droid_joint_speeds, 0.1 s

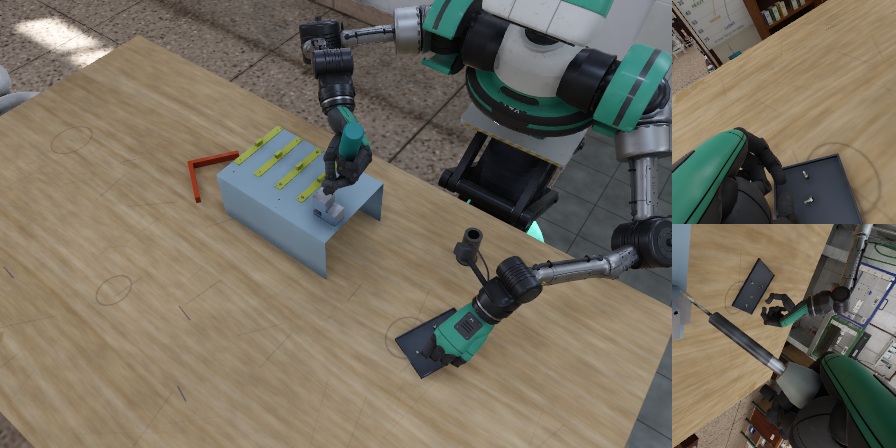R joints 93 53 -56 103 87 -59 -91, 640 -137 304, 91 8 -40, -24 90 -36, 0, tips 15 51 120, 23 45 124, 5 37 118, -10 39 72, -22 38 69. L joints 63 33 -42 87 49 -68 28, 657 129 44, -4 -22 -97, -98 18 0, 3, tips 18 -34 106, 18 -59 108, 7 -44 74, -9 -40 66, -21 -39 60. Torso joints 157. Base. Camera 1146 260 1013, -50 -38 -78, -60 80 -1

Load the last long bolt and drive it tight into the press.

[0.00, -0.10, 0.00, -0.19, 0.01, 0.00, -0.13, 1.00, 0.000, 0.000, 0.000, 0.000, 0.000, 0.000, 0.000, 0.000, 0.000, 0.000, 0.000, 0.000, 0.000, 0.000, 0.000, 0.00, 0.00, 0.00, 0.01, 0.00, 0.00, 0.00, 0.97, 0.000, 0.000, 0.000, 0.000, 0.000, 0.000, 0.000, 0.000, 0.000, 0.000, 0.000, 0.000, 0.000, 0.000, 0.000, 0.000, 0.000, 0.000, 0.00]
